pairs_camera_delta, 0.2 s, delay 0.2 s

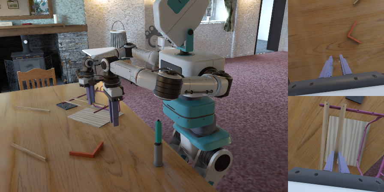R -334 39 1611, 2 94 35, 56 -30 77, 16. L -130 112 1111, 2 94 35, -40 -31 86, 30. Base. Camera 1477, -2 -94 -35

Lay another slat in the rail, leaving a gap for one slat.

R: position x=-1 y=+5 z=+1 rotation rx=+0.0 ry=+0.0 rz=+0.3 grip=+15 | L: position x=+0 y=+0 z=+0 | base forward=+0 left=+0 turn_left=+0.0
